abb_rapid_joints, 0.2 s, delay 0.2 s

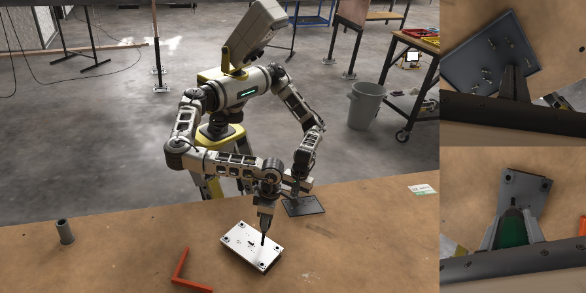R joints 83 50 -82 85 85 -92 3, 505 -288 141, 1 0 -100, 53 -85 0, 35. L joints 53 9 -69 85 53 -95 -7, 425 -19 16, 2 -6 -100, -96 -29 0, 2. Torso joints 370. Base. Camera 944 -883 925, -62 55 -57, 65 76 2
T_ROB_R: MoveAbsJ [82.5,49.8,-81.7,85.2,84.9,-91.8,3.0], vmax, fine, tool0;
T_ROB_R: g_MoveTo 34.6;
T_ROB_L: MoveAbsJ [53.2,8.8,-68.8,85.0,52.6,-95.0,-7.0], vmax, fine, tool0;
T_ROB_L: g_MoveTo 1.7;
Set_torso [369.9];
Set_base [0.0,0.0,0.0];

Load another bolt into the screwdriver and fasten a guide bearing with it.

T_ROB_R: MoveAbsJ [82.2,49.8,-81.8,84.9,84.9,-91.5,2.8], vmax, fine, tool0;
T_ROB_R: g_MoveTo 24.9;
T_ROB_L: MoveAbsJ [53.1,8.8,-68.9,84.7,52.6,-94.9,-7.2], vmax, fine, tool0;
T_ROB_L: g_MoveTo 0.0;
